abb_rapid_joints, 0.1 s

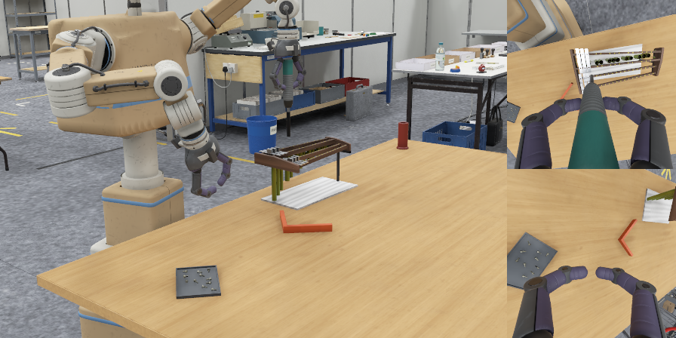R joints 72 57 -69 96 -75 11 58, 406 -278 189, 7 49 -87, 33 81 48, 10, tips 0 -13 130, 0 13 131. L joints 133 24 -118 102 -74 35 49, 387 217 344, 0 0 -100, 43 90 0, 24, tips 0 21 130, 0 -19 130. Torso joints 539. Base. Camera 1088 -1554 640, -40 87 -27, 91 41 -3
T_ROB_R: MoveAbsJ [72.2,57.1,-69.2,96.1,-75.0,11.1,58.3], vmax, fine, tool0;
T_ROB_R: g_MoveTo 10.3;
T_ROB_R: Set_thumb [0.0,-13.5,129.8];
T_ROB_R: Set_index [0.0,13.4,130.7];
T_ROB_L: MoveAbsJ [132.5,23.8,-117.5,101.8,-73.5,35.3,48.8], vmax, fine, tool0;
T_ROB_L: g_MoveTo 23.6;
T_ROB_L: Set_thumb [0.0,21.4,129.9];
T_ROB_L: Set_index [0.0,-18.9,130.2];
Set_torso [539.2];
Set_base [0.0,0.0,0.0];

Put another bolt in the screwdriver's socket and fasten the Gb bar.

T_ROB_R: MoveAbsJ [84.5,56.7,-83.3,88.0,-79.4,14.4,47.8], vmax, fine, tool0;
T_ROB_R: Set_thumb [0.0,-13.4,129.6];
T_ROB_R: Set_index [0.0,13.4,130.6];
T_ROB_L: MoveAbsJ [132.6,23.8,-117.5,101.7,-73.6,35.4,48.6], vmax, fine, tool0;
T_ROB_L: g_MoveTo 8.9;
T_ROB_L: Set_thumb [0.0,8.2,122.1];
T_ROB_L: Set_index [0.0,1.8,118.1];
Set_base [0.0,0.1,0.0];
